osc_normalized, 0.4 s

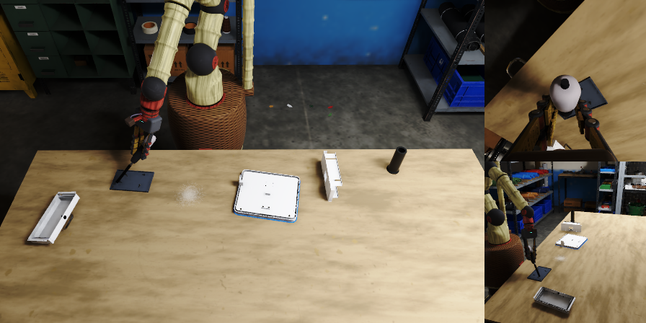R 407 -215 854, 18 -32 -93, 63 76 -14, 29. Base. Camera 1373 171 1893, -66 0 -75, 0 100 0

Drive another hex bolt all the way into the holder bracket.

[0.028, -0.044, -0.025, 0.000, 0.000, 0.000, 1.00, 0.000, 0.000, 0.000]
